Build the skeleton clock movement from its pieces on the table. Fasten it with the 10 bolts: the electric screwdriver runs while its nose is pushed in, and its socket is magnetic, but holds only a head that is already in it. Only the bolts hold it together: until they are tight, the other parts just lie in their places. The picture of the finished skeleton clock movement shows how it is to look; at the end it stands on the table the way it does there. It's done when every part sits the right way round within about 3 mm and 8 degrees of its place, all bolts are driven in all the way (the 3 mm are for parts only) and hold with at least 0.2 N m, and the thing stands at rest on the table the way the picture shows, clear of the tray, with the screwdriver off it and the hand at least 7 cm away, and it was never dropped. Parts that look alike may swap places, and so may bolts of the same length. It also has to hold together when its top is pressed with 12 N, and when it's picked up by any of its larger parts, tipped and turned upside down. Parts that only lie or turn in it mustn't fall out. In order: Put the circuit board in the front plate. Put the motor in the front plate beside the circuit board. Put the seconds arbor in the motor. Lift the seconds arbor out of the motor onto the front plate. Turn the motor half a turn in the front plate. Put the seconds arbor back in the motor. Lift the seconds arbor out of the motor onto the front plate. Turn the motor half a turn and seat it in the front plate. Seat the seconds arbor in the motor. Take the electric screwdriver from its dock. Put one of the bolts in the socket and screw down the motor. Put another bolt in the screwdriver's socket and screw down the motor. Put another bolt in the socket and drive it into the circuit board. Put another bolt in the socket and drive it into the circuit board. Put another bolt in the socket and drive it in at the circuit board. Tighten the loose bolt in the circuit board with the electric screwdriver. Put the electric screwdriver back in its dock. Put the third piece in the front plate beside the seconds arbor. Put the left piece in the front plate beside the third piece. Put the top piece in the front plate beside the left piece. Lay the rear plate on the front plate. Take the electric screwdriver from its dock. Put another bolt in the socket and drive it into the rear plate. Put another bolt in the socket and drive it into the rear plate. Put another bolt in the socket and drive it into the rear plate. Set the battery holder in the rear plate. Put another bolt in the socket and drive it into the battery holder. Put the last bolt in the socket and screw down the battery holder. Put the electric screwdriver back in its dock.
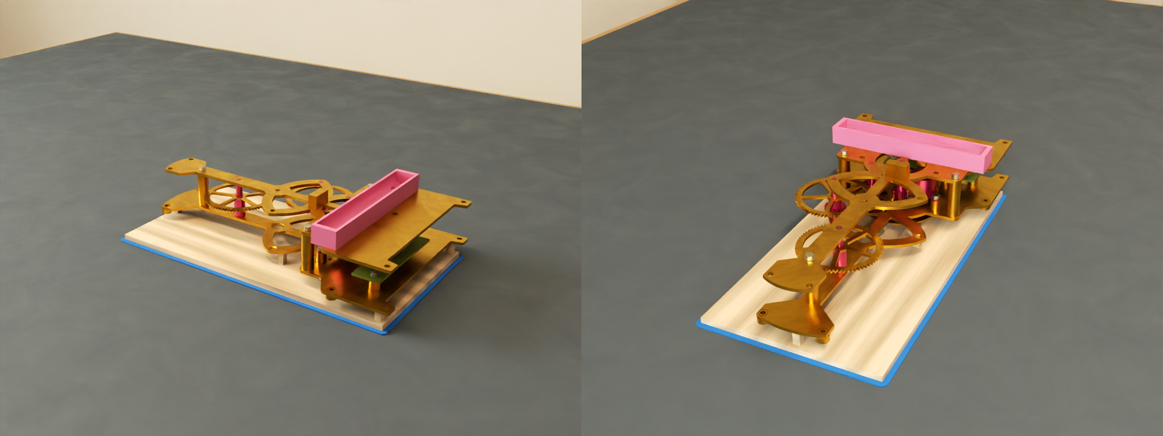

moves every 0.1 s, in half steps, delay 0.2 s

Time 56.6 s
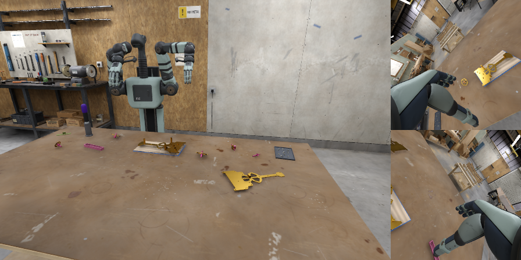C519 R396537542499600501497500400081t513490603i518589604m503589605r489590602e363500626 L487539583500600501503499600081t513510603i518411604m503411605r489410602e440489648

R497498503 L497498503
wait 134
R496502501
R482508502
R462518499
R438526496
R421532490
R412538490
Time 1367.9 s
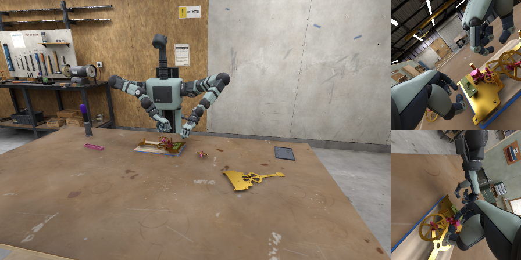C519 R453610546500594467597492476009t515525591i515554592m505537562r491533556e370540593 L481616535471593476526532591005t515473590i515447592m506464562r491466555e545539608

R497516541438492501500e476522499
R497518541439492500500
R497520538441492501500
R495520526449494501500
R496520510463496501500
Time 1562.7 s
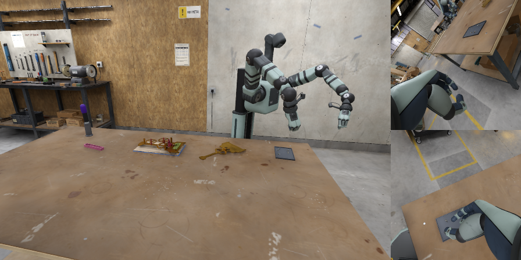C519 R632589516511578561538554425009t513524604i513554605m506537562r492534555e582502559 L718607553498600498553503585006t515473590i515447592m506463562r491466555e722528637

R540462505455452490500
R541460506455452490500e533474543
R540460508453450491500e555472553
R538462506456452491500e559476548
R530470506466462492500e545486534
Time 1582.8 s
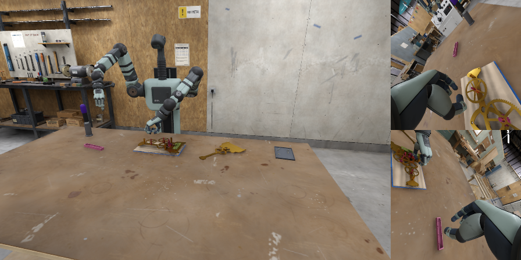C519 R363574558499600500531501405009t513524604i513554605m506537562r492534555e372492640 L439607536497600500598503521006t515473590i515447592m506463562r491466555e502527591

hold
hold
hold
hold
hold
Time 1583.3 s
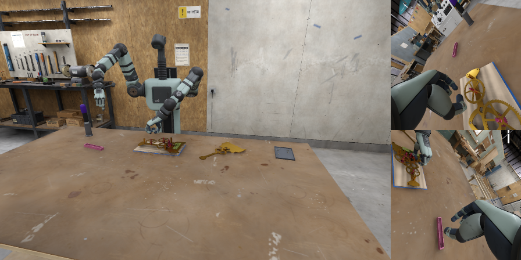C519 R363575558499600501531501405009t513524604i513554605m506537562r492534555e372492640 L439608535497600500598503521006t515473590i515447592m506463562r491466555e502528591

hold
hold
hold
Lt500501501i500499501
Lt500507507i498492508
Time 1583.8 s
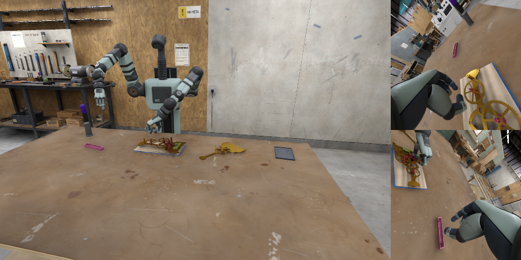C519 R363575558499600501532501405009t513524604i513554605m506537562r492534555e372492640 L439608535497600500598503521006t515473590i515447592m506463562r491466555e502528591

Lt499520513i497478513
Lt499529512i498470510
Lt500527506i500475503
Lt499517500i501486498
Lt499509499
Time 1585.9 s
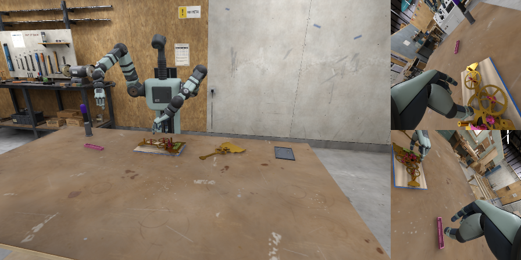C519 R363574558499600500532501405009t513524604i513554605m506537562r492534555e372492640 L456603533498600500596502528033t513491604i513427605m506463562r491466555e511524596

L596486492501488499500t500491500i500511500
L597490491500488497500t500491500i500511500
L602492489500490497500t500501500i500502500
L599494492500490497500t500496499i501506499m500500499r500500499
L600496494501490499500t500493498i501508498m500500497r500500497
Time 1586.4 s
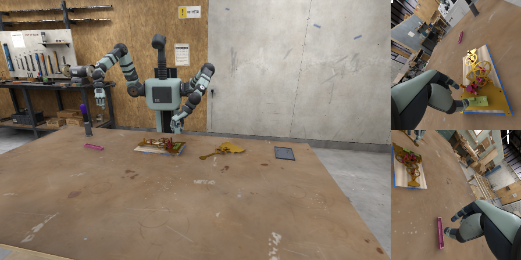C519 R363574558499600500532501405009t513524604i513554605m506537562r492534555e372492640 L482599530499600500593501537014t513479605i513442606m506463562r491466555e523523601

L596498492501490499500
L593504492500488497500i500504499m500500497r500500498
L592512491500490497500t500498500i500502500m500500497r500500498
L595518491500490497500r500500498
L596524490500490497500t500498500i500502500m500500497r500500498
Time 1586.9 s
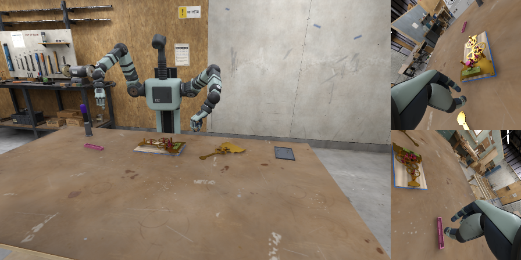C519 R363574558499600500532501405009t513524604i513554605m506537562r492534555e372492640 L506600527501600500589499546004t513472603i514449604m506463558r491466552e531528604

L596526487499490499500t500498500i500502500r500499498
L593528490500490500500t500497500i500502500m500500498r500499498
L586528497501490499500t499505501i499495501m500500504r500500505
L571528499500492497500r500501505
L551528499499494499500t499505501i499495501r500500505
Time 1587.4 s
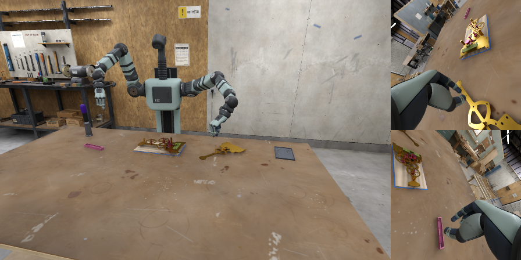C519 R363574558499600500531501405009t513524604i513554605m506537562r492534555e372492640 L534608523502600501584498554001t513470603i514451604m506463556r491466550e537541602

L527528501499496499500r500500502
L510524501m499500502
L500512503
Lm500500502
L497498503m500500502
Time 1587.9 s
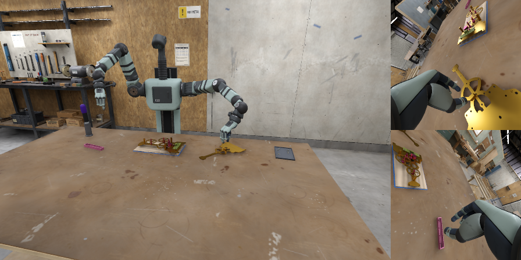C519 R363574558499600501531501405009t513524604i513554605m506537562r492534555e372492640 L542615523503600501582497557009t512476604i513446605m505463560r491466555e539548601

hold
hold
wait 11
L496508504
L490524507501498499500
L489532509
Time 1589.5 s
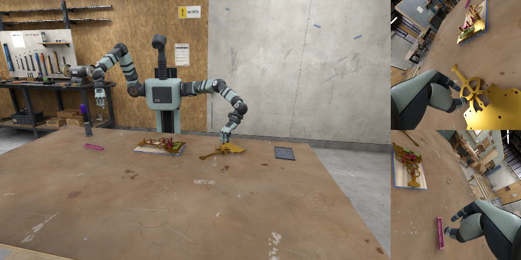C519 R363574558499600500531501405009t513524604i513554605m506537562r492534555e372492640 L542616523503600501582497557009t512476604i513446605m505463562r491466555e539548601

L490530504
L496522501
L499508501
hold
hold
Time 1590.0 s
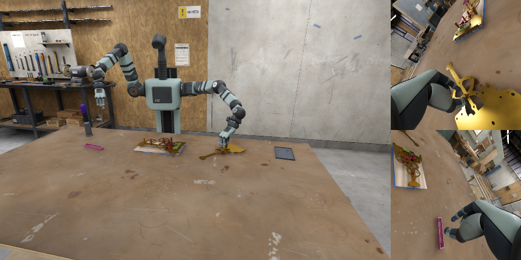C519 R363574558499600501531501405009t513524604i513554605m506537562r492534555e372492640 L540623523503600502582496557009t512476604i513446605m505463562r491466555e538551600

hold
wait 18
L499500501
L500504503499500501500
L500508503
L501508504
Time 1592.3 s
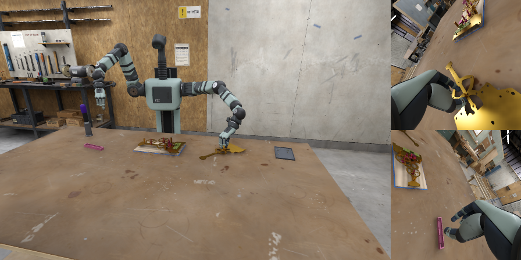C519 R363574558499600500531501405009t513524604i513554605m506537562r492534555e372492640 L540623524503600501582497557009t512476604i513446605m505463562r491466555e539551600

L500508503
L499508504
L497506503
L497504503
L497498503
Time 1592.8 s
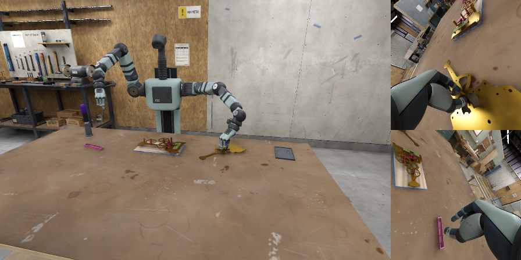C519 R363574558499600500532501405009t513524604i513554605m506537562r492534555e372492640 L541625524503600501582497557009t512476604i513446605m505463562r491466555e539553600

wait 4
Lt501500500
hold
L499496501
L499494501
hold
hold
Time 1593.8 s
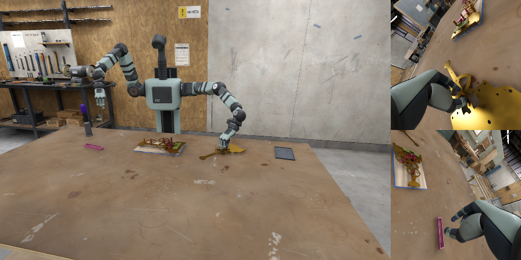C519 R363574558499600501531501405009t513524604i513554605m506537562r492534555e372492640 L541625524503600501582497557009t513476604i513446605m505463562r491466555e539553600

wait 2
Lt500499500i500501500
Lt499496500i500504500
hold
Lt500496500i501505500
Lt500496500i500505500
Lt500496500i500505500
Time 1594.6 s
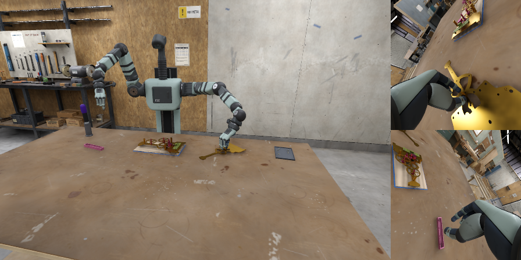C519 R363574558499600500532501405009t513524604i513554605m506537562r492534555e372492640 L541625524503600501582497557002t512471604i513450605m505463562r491466555e539553600

Lt500501500i500505500
Lt500499499i500502499
Lt501490497i502510496m500500499r500500499
Lt502481493i503517492m500500497r500500497
Lt503477491i504520490
Lm500500497
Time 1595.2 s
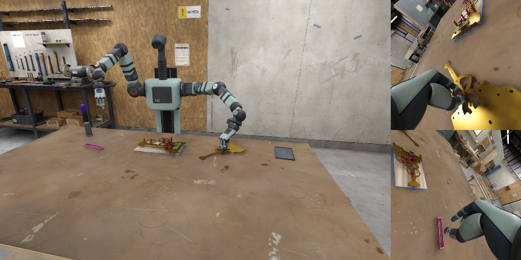C519 R363574558499600501531501405009t513524604i513554605m506537562r492534555e372492640 L541625523503600501582497557000t513469604i515454605m505463561r491466554e539553600

Li502521489m500500497r500500498
Lr500500498
Lm500500497r500500498
Lr500500498
L499492504501500499500i504520490m500500498r500499498
L499486504503500497500m500500498r500499498
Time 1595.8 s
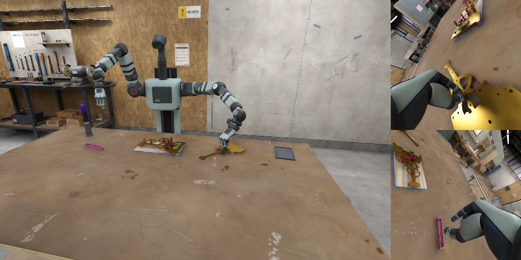C519 R363574558499600500531501405009t513524604i513554605m506537562r492534555e372492640 L541625524503600501582497557000t513469604i514454605m505463556r491466550e539553600

L497476503504500496500m500500498r500499498
L496470501504500493500
L497460500504500493500t503478490m500499499r500499499
L496456501505500491500m500499499
L496460501505500491500r500499499
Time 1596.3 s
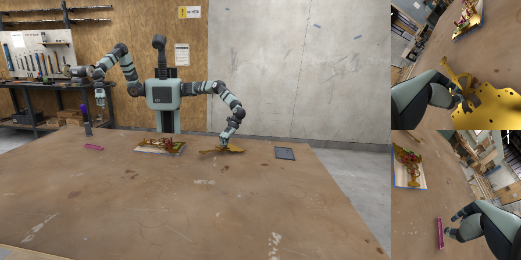C519 R363574558498600501531501405009t513524604i513554605m506537562r492534555e372492640 L541621524506600504582492557000t512469604i514455605m505463554r491465548e537548599

L497468503504500493500t504478490
L499478501
L497490503501500499500
L497496503
hold
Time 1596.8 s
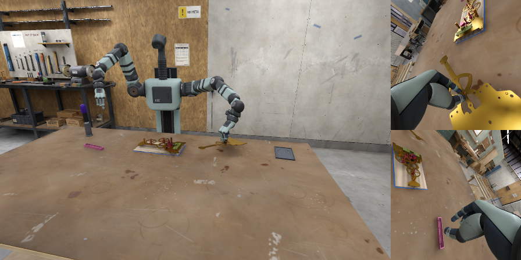C519 R363574558499600500531501405009t513524604i513554605m506537562r492534555e372492640 L541613524511599507581486557000t512469604i514454605m505462553r491464547e535543599

hold
hold
hold
hold
hold
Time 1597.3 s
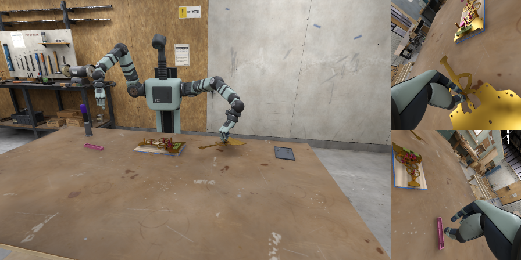C519 R363574558499600501531501405009t513524604i513554605m506537562r492534555e372492640 L541613524511599508581486557000t512469604i514454605m505462553r491464547e535544599

hold
hold
hold
hold
hold
Lt504478490
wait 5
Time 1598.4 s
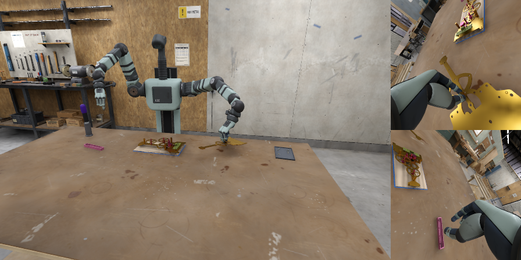C519 R363574558499600501531501405009t513524604i513554605m506537562r492534555e372492640 L541613524511599508581486557000t513469604i514454605m505462553r491464547e535544599

hold
hold
hold
hold
Li504519491
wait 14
Lt505478490
hold
hold
hold
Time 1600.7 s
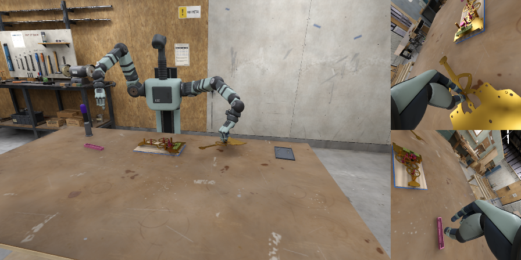C519 R363574558499600501531501405009t513524604i513554605m506537562r492534555e372492640 L541613524511599508581486557000t513469604i514454605m505462553r491464547e535544599

Lt503478490
hold
hold
hold
hold
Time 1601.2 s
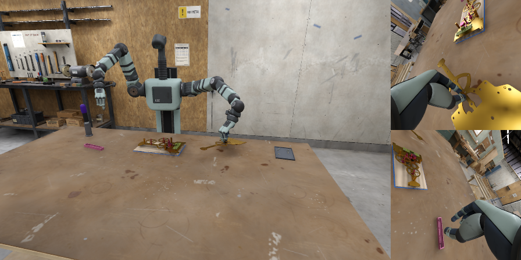C519 R363574558499600501531501405009t513524604i513554605m506537562r492534555e372492640 L541613524511599508581486557000t514469604i514454605m505462553r491464547e535544599

hold
hold
hold
hold
hold
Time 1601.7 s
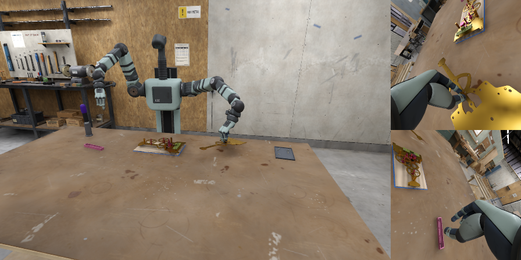C519 R363574558498600501531501405009t513524604i513554605m506537562r492534555e372492640 L541613524511599508581486557000t513469604i514454605m505462553r491464547e535544599

hold
hold
hold
hold
hold
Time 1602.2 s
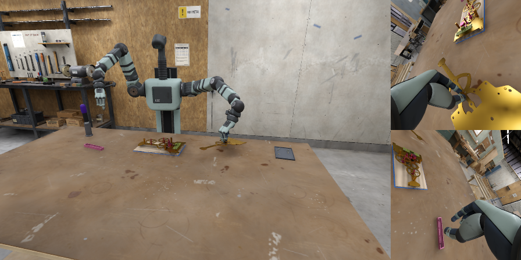C519 R363574558499600501531501405009t513524604i513554605m506537562r492534555e372492640 L541613524511599508581486557000t513469604i514454605m505462553r491464547e535544599

hold
hold
hold
hold
hold
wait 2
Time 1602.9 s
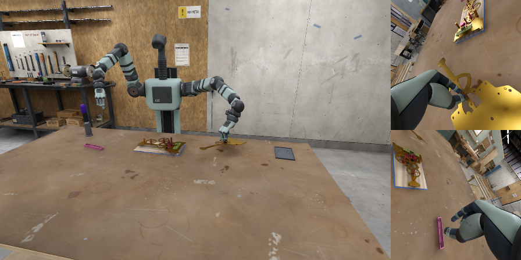C519 R363574558498600501531501405009t513524604i513554605m506537562r492534555e372492640 L541613524511599508581486557000t513469604i514454605m505462553r491464547e535544599

hold
hold
hold
Lt502477490
hold
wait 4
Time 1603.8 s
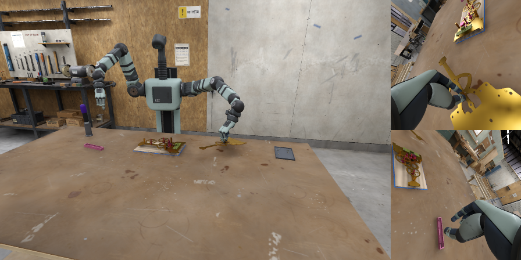C519 R363574558498600501531501405009t513524604i513554605m506537562r492534555e372492640 L541613524511599508581486557000t512469604i514454605m505462553r491464547e535544599

hold
hold
hold
hold
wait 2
Lt504477489
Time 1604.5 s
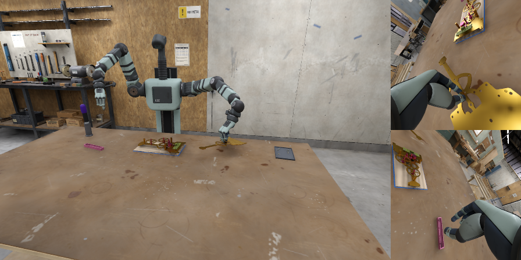C519 R363574558499600501531501405009t513524604i513554605m506537562r492534555e372492640 L541613524511599508581486557000t512469604i514454605m505462553r491464547e535544599

hold
hold
hold
hold
hold
hold
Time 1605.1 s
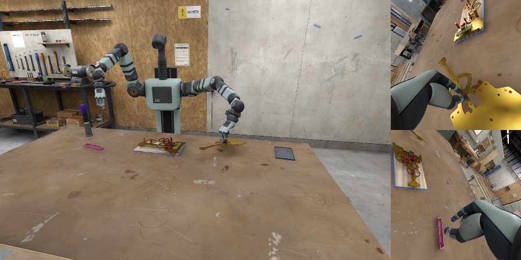C519 R363574558499600501531501405009t513524604i513554605m506537562r492534555e372492640 L541613524511599508581486557000t513469604i514454605m505462553r491464547e535544599

hold
hold
hold
hold
hold
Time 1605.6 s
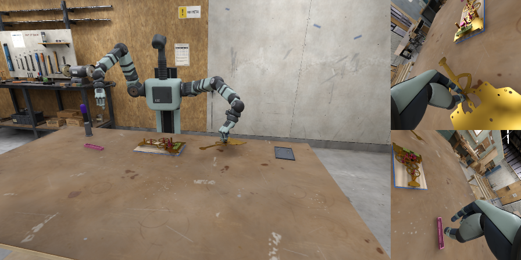C519 R363574558499600501531501405009t513524604i513554605m506537562r492534555e372492640 L541613524511599508581486557000t513469604i514454605m505462553r491464547e535544599

hold
hold
hold
hold
hold
hold
hold
hold
hold
hold
Lt503478490
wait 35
Lt503477489
hold
L497498503
L497502503
L497508503497500503500
L499514504496500504500
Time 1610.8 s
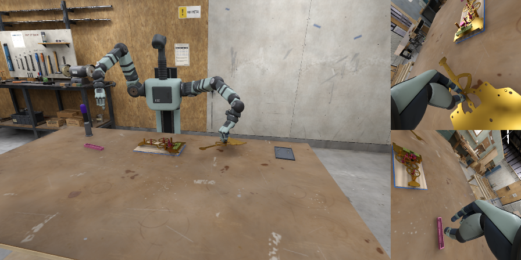C519 R363574558499600501531501405009t513524604i513554605m506537562r492534555e372492640 L541614524511599508581486557000t513469604i514454605m505462553r491464547e535544599

L501518504496500504500
L501518504496500504500
L499518504494502506500
L499516504494502506500
L499512504496500504500
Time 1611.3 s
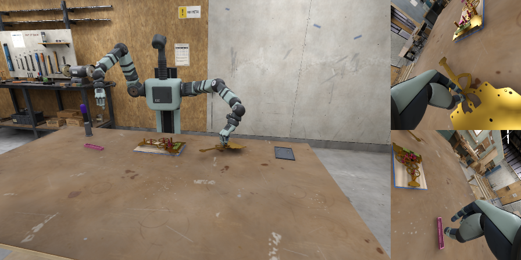C519 R363574558499600501531501405009t513524604i513554605m506537562r492534555e372492640 L541620524506600503582493557000t513469604i514454605m505462553r491464547e537548599

L499508504496500504500
L500504506
L499500504
hold
hold
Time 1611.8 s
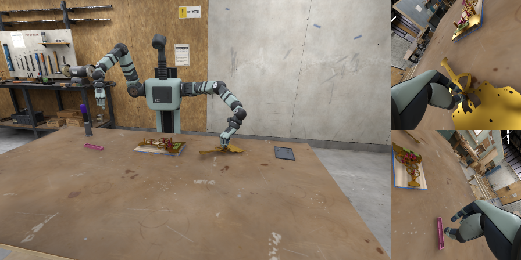C519 R363574558498600501531501405009t513524604i513554605m506537562r492534555e372492640 L541623524503600501582497557000t513469604i514454605m505462553r491464547e539551600

hold
hold
L499496501
L497498500
L494500500
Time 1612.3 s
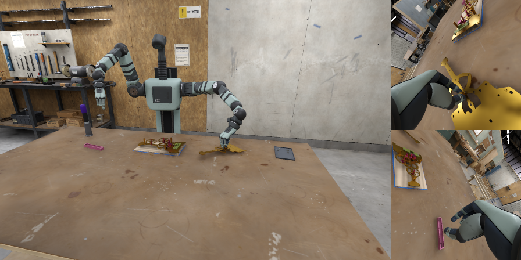C519 R363574558498600501531501405009t513524604i513554605m506537562r492534555e372492640 L541623524503600501582497557000t513469604i514454605m505462553r491464547e539551600

L496500501
L497500500
L497500500
L497500503t503478490
L497498503
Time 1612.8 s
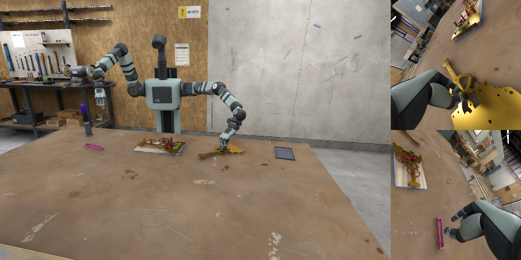C519 R363574558498600501531501405009t513524604i513554605m506537562r492534555e372492640 L541624523503600501582497557000t513468604i514454605m505462553r491464547e538553599

hold
hold
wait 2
L499500504499498501500t503482492i503517492
Lt501492497i501507497
L499498504500500500500t500501500i499500500
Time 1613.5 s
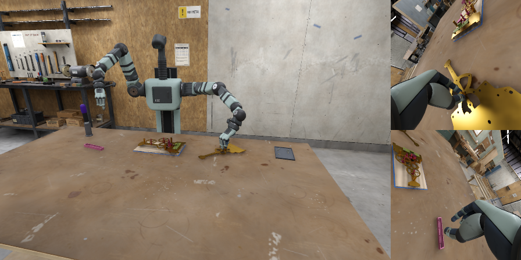C519 R363574558499600501531501405009t513524604i513554605m506537562r492534555e372492640 L541625523503600501582497557000t512468604i514453605m505462553r491464547e539553600

Li499500500
Lt500501500
Lt500501500i500500499
Lt501502500i500498499
Lt500506500i499494499m500500502r500501502
Lt500505500i499494500m500501503r500501504
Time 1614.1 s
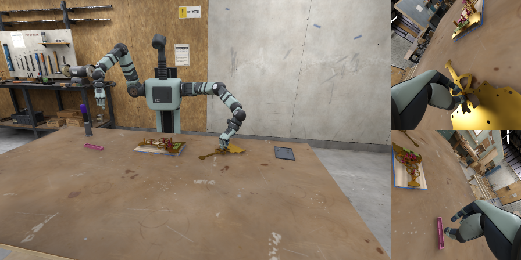C519 R363574558499600500531501405009t513524604i513554605m506537562r492534555e372492640 L541625523503600501582497557001t512470604i513451605m505462553r491464547e539553600

Li499496500m500501506r500501504
Li500499500m500501504r500501505
Lm500500502r500501504
Lm500500502r500501504
hold
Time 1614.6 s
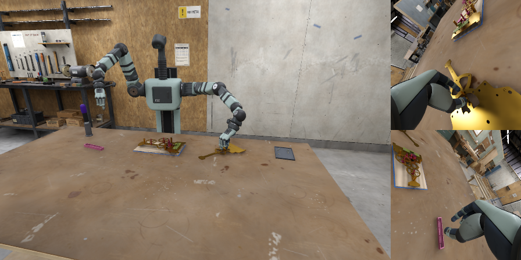C519 R363574558499600500532501405009t513524604i513554605m506537562r492534555e372492640 L541625524503600501582497557009t512475604i513445605m505463558r491466552e539553600

Lm500500502
Lm500500502
hold
Lm500500502
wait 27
L499498501
L497498500
hold
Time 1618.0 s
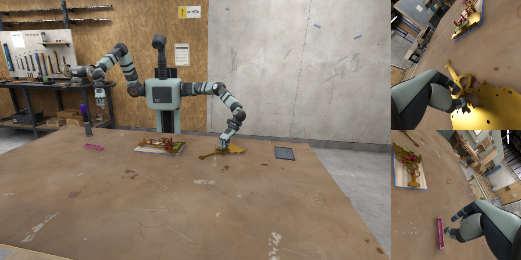C519 R363574558499600500531501405009t513524604i513554605m506537562r492534555e372492640 L541625523503600501582497557009t512475604i513445605m505463562r491466555e539553600

L496500501
hold
hold
hold
hold
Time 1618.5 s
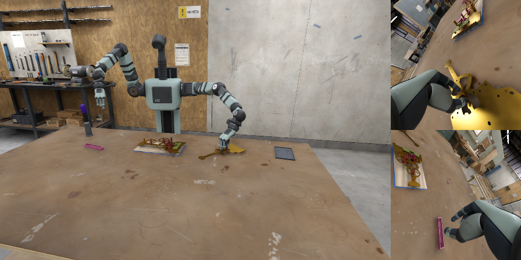C519 R363574558499600500531501405009t513524604i513554605m506537562r492534555e372492640 L540625523503600501582497557009t512475604i513445605m505463562r491466555e538553599

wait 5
L499498501
L499500501
hold
hold
Lt501496499i501504499
Lt502487497i502512497m500500498r500500498
Lt502480493i503519493m500500497
Lr500500497
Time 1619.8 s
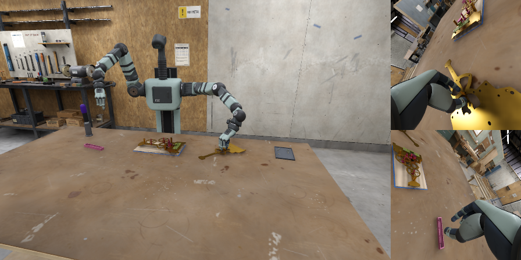C519 R363574558499600500532501405009t513524604i513554605m506537562r492534555e372492640 L541626523503600501582497557000t513470603i514453603m505463561r491466554e538554599

L497494503t501489496i501508497m500500497
Lt501494498i500504499r500500498
Lt501497499i500501500m500500497r500500498
L499496501t501500500i500499500r500500498
Lt501501501i500498501m500500498r500499498
